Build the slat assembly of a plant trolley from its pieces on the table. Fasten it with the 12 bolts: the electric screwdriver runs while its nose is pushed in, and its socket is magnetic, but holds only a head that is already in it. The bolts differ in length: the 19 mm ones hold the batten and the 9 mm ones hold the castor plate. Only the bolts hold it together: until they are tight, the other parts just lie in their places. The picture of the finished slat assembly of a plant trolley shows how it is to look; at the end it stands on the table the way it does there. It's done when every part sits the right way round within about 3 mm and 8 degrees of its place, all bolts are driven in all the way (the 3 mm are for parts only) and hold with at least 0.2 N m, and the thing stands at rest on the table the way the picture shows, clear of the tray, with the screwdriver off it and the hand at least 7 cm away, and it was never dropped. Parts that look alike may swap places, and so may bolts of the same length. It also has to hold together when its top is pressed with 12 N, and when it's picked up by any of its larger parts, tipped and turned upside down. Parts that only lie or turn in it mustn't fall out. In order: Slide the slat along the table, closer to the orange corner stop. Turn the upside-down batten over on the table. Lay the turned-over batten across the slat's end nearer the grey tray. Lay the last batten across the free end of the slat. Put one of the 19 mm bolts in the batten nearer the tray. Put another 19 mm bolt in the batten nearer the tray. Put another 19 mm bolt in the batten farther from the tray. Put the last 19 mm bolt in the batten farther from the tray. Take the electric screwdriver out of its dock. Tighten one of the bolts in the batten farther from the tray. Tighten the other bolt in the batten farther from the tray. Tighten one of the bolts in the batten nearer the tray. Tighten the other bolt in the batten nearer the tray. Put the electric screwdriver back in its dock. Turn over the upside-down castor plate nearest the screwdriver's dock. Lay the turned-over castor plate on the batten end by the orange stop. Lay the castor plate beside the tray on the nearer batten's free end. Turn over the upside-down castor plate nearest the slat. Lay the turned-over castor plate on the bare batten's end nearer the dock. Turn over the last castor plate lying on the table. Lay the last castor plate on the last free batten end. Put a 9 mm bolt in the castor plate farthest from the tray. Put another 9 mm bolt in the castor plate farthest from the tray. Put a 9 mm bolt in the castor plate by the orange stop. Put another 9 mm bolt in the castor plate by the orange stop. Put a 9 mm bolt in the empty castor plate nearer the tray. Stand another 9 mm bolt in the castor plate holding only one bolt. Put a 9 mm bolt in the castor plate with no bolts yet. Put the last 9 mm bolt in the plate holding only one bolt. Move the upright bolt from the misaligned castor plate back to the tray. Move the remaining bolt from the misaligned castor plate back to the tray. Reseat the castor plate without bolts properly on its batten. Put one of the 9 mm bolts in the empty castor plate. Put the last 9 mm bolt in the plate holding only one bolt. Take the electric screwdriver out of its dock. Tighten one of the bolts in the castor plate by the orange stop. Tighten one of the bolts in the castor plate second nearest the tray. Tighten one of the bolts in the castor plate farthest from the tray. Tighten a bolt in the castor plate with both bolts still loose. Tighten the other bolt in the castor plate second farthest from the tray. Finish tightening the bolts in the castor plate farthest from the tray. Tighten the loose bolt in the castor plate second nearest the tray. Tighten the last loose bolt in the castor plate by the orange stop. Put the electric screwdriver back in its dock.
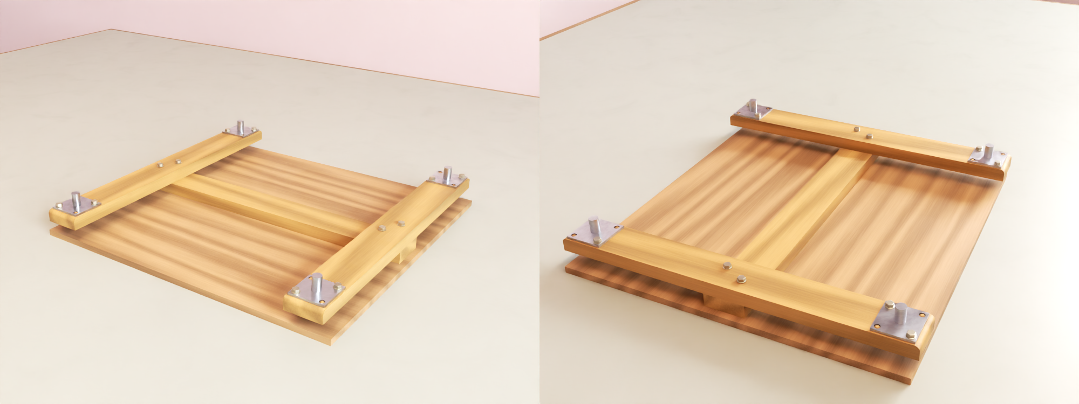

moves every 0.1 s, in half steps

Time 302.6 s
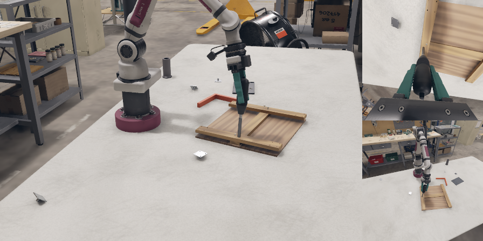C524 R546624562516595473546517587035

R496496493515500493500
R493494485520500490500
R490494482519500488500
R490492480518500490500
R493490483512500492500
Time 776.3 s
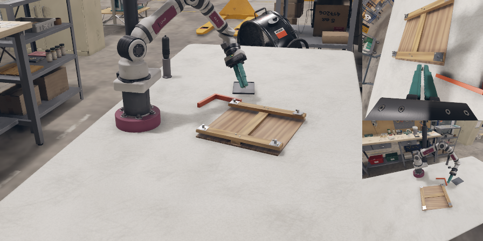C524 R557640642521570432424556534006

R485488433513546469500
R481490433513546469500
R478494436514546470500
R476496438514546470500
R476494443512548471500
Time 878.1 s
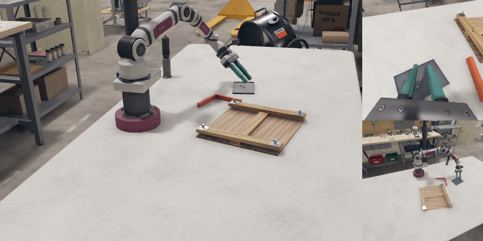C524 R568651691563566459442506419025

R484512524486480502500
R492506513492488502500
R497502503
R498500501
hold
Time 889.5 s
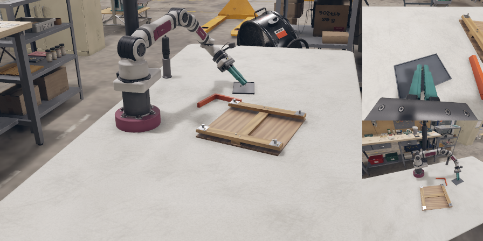C524 R566655694563565458445500416006

R518458459504516507500
R526462442507526510500
R532468429512534513500
R533472418516538516500
R531474413517540515500
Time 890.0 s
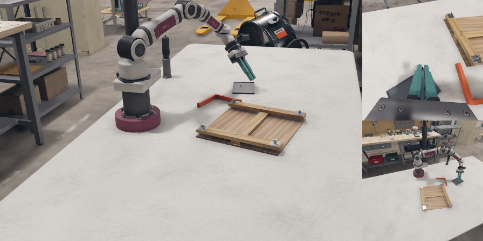C524 R573645678545576452427500432006

R527474412519540515500
R525478412522540516500
R525482412524542516500
R527488412526544515500
R529492413529542512500
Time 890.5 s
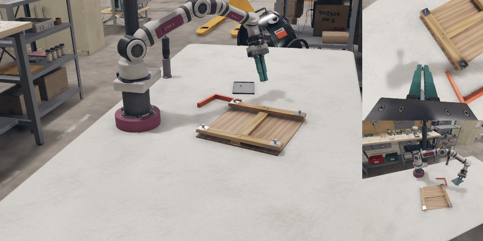C524 R581640655514590459406499465006

R530494417533542511500
R531494419534542508500
R533494418535540506500
R537498417536538501500
R537504417537536497500
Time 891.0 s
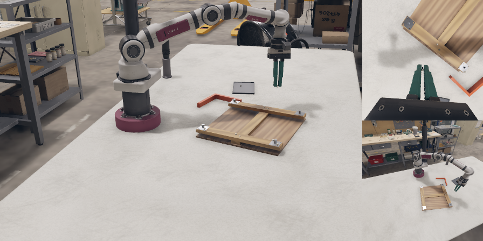C524 R590639633497599488400497501006

R537506417536536495500
R539508417536534493500
R536512415534530489500
R534514414531528486500
R531514419527526485500
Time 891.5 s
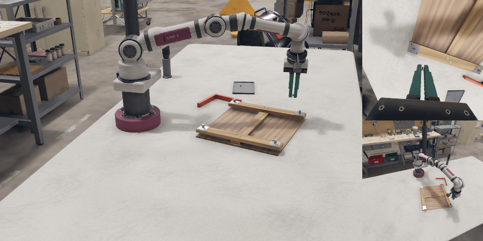C524 R599641611505598521404498530006

R528514428523522486500
R521514447518516490500
R512510465510510493500
R507506481505506496500
hold
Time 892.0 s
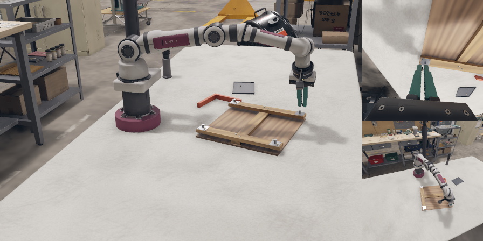C524 R604644598516593534409500542006

hold
hold
hold
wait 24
R500502500
R500508500
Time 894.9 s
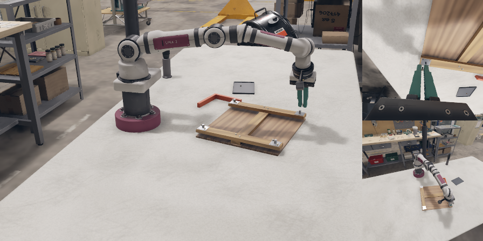C524 R604644598515593534409500542006

R498514501
R499520498499500498500
R501524497
R502524499
R502520499
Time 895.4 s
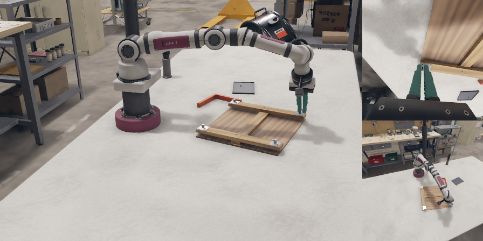C524 R604650598516593534409500542006

R502512499
R500508500
R500506500
R500504500
R500504500
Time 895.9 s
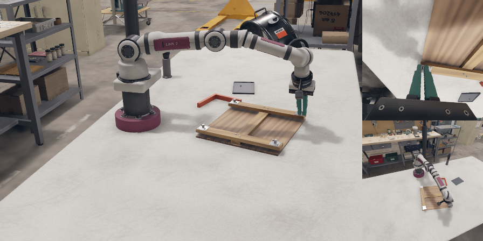C524 R604652598516593534409501542006

hold
R500502500
R499502503
R498502501
hold
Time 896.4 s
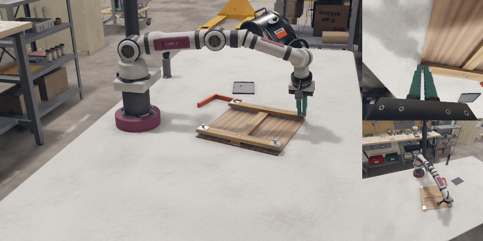C524 R604652598516593533409501542006

hold
R502502499
hold
R503502501
hold
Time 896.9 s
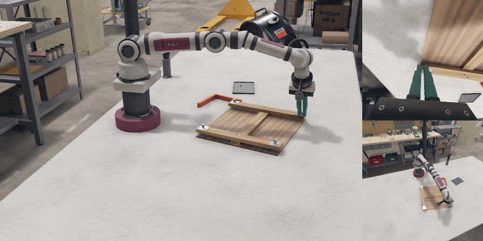C524 R604653598516593534409501542006

hold
R500500500
hold
hold
hold
R500500500500500500514
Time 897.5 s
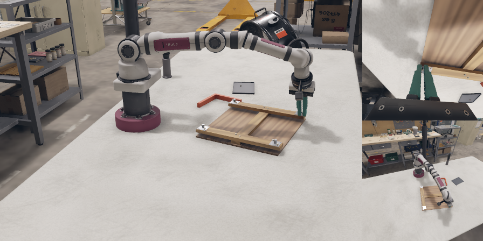C524 R604653598516593534409501542006

R500500500500500500504
hold
hold
hold
hold
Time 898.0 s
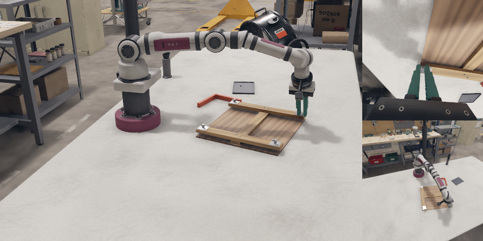C524 R604653598516593534409501542010

hold
hold
hold
hold
hold
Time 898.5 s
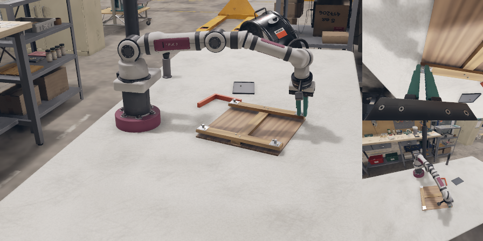C524 R604653598516593534409501542010

hold
hold
hold
hold
hold
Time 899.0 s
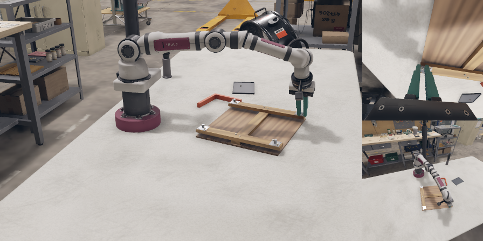C524 R604653598516593534409501542010

hold
hold
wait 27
R500498500
R499494498
R499488496
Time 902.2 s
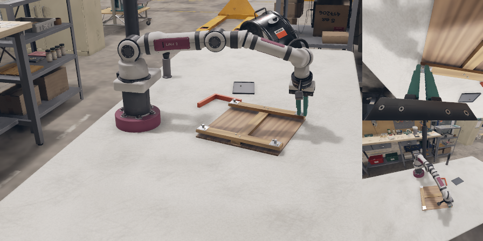C524 R604652598516593534409501542010

R498480494
R497472499501502502504
R495466506501506504500
R493464519502512508503
R486470536505522515500
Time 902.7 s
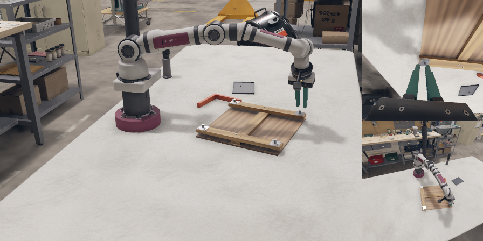C524 R603644600515593534413496548014

R483478552507530523500
R482486562509538529500
R481492571510542531505
R479494574510544532500
R478496576510544532504
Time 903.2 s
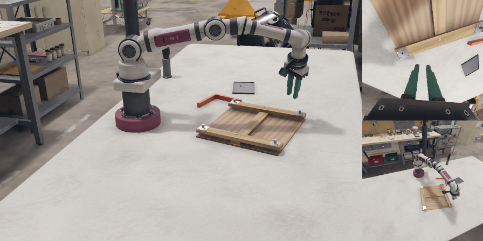C524 R598641618503593537440472575022

R477500574510544532500
R477500572510544532500
R477502572510544531500
R475502575510544531503
R473502575512544532500
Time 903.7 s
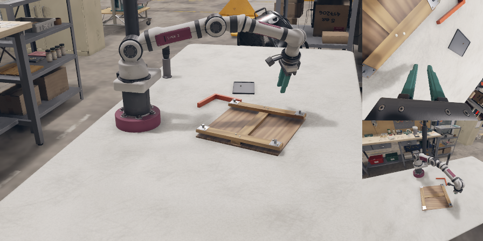C524 R591641637493589545486454588025

R475502573512544532500
R474500571510544531500
R474500569510544531500
R472502572510544531500
R472504570510544532500
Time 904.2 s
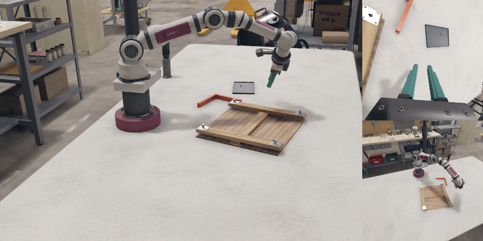C524 R584642656489582556535450579025

R470506570512544532500
R470506570512544530500
R471508568510544531500
R471510568510544531500
R471510568510546531500
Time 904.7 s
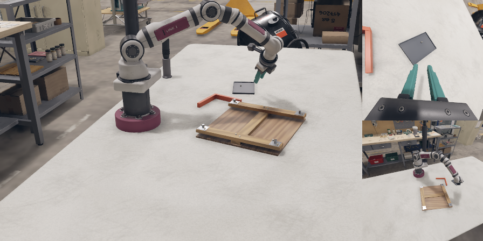C524 R575644675492574567576461552025

R470510566510546531500
R468514565510544531500
R468516565512544530500
R468518565512544530500
R469518560510542531500
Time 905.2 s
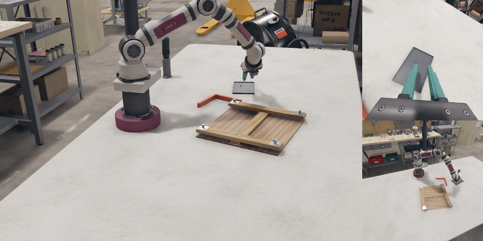C524 R566649692501567574598484513025

R471518555508538527500
R476518545507532521500
R483514533505522515500
R489508518503512510500
R496504508501506504500
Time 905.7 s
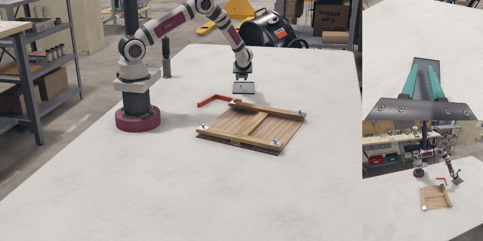C524 R561652701508564576600499491025

hold
R500500500
hold
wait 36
R500500500500498500497
R499502498500496500507
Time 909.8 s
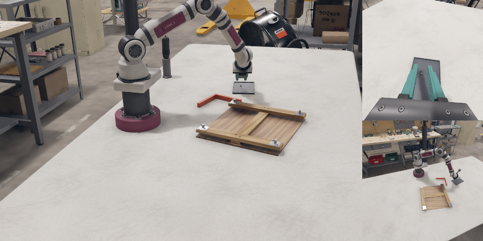C524 R561652701507564576600499491024

R499506498500494500490
R497508499500492500500
R497512499500490500491
R497514499500492500500
R498514501500494500500
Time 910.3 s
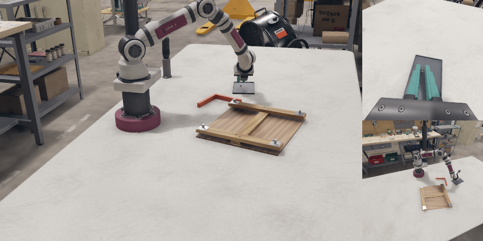C524 R561655701502564576600499498012

R500514500
R500514500
R500510500
R501508502
R500508500
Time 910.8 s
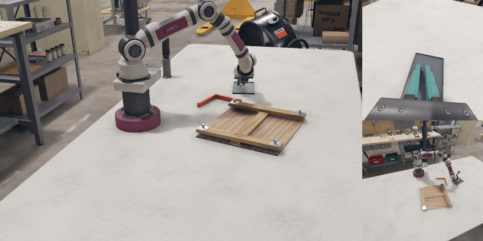C524 R561658701501564577600499499012

R500506500
R502504499
hold
R500502500
hold
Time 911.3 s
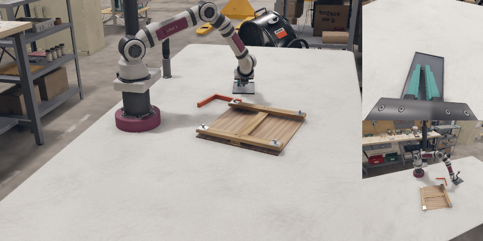C524 R561659701501564577600499499012

R500500500
hold
hold
hold
hold
hold
hold
R500500500500500500488
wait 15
R500498500
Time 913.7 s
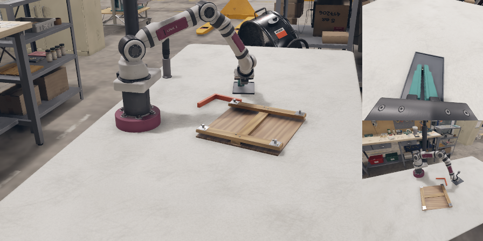C524 R561659701501564577600499499006

R500492500
R500486500
R501476497
R504468492498498501500
R510462480491496499500
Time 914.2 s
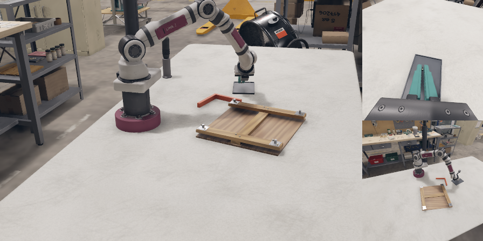C524 R562654700501565576600499499006

R518460465486494496500
R530462449479490494500
R538466434472488492500
R544470421465486490500
R546474414463486491500
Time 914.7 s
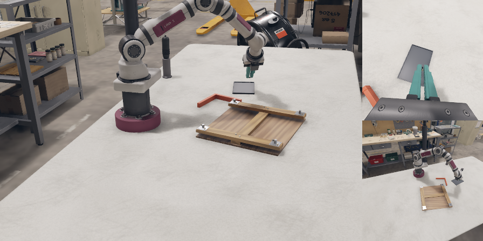C524 R570644686499579562599493509006

R545478410463486491500
R542484407463484491500
R540488408463484489500
R540488408463486489500
R541490405463486489500
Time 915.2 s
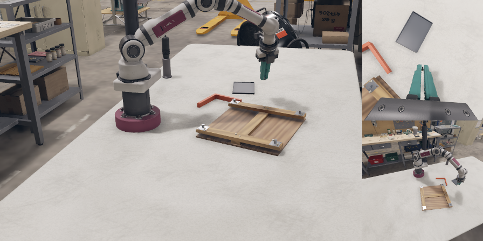C524 R581640662501594534596489526006

R542494401463484489500
R540496401463484489500
R538498402461484489500
R536504403461484489500
R534510403463486489500
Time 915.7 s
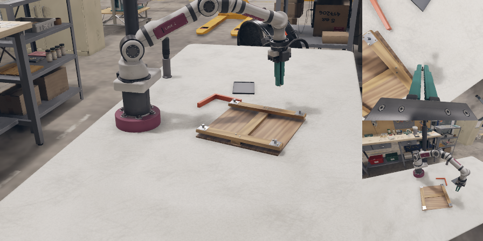C524 R592639636509600503590491543006

R533512399463486489500
R533512399463484491500
R527516407466486492500
R524518423472488492500
R518514444479492494500
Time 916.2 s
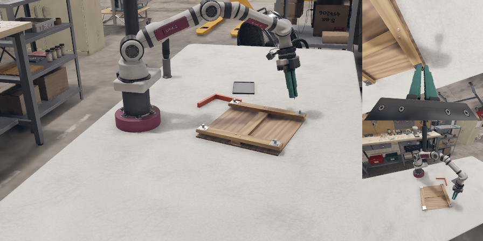C524 R600642612519595476584498555006

R510510465486494496500
R503506484
R501502496497498499500
R500502500
hold
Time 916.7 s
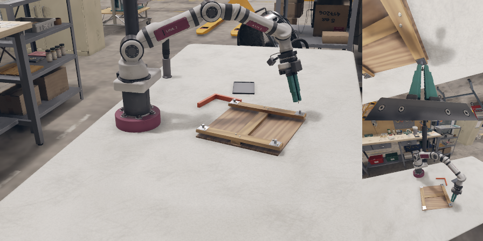C524 R602644607522593470582499557006

hold
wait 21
R500502500
R502506499
R503514501
R501520502
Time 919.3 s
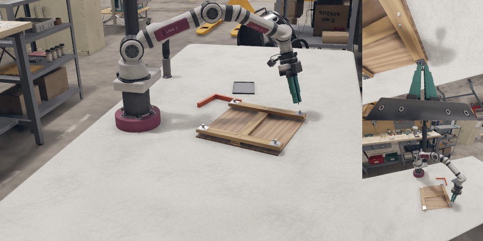C524 R602645607521593470582500557006

R499524503501500497500
R499524503
R501520502
R500516500
R500510500
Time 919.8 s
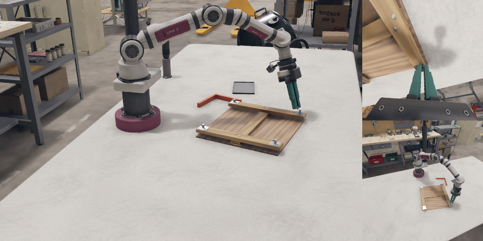C524 R602651608522593471582498557006

R500506500
R500506500
R502506499
hold
R500502500
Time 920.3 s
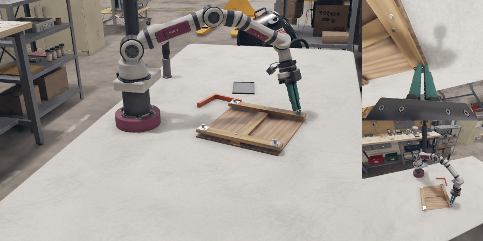C524 R602652608522593471582498557006

R499502498
hold
hold
R501504502
hold
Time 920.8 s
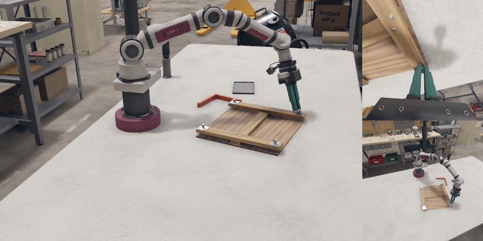C524 R602653608522593471582498557006

R500502500
R500500500
R500502500
hold
hold
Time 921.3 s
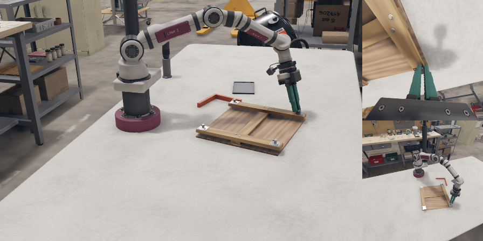C524 R602653608522593471582498557006

hold
hold
hold
R500500500500500500514
R500500500500500500504
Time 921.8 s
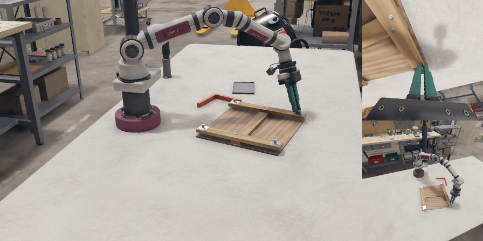C524 R602653608522593471582498557006

hold
hold
hold
hold
hold
